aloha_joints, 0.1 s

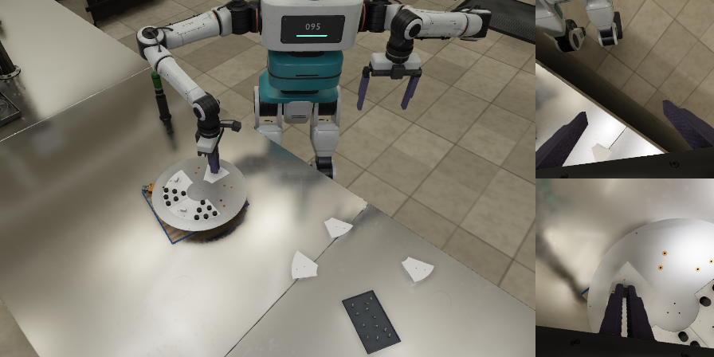R joints 89 64 -103 104 -93 77 -34, 439 -333 58, 0 0 -100, 97 -26 -1, 7. L joints 110 48 -86 111 -70 102 -114, 394 198 280, 0 0 -100, 0 100 0, 128. Torso joints 327. Base. Camera 1323 -208 1025, -65 4 -76, 5 100 1
[1.913, 0.836, -1.493, 1.945, -1.228, 1.788, -1.983, 1.00, 1.555, 1.109, -1.789, 1.814, -1.626, 1.347, -0.602, 0.06, 0.327, 0.000, 0.000, 0.000]

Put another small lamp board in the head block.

[1.912, 0.834, -1.494, 1.943, -1.229, 1.788, -1.983, 1.00, 1.551, 1.105, -1.790, 1.804, -1.627, 1.341, -0.608, 0.00, 0.327, 0.000, 0.000, 0.000]
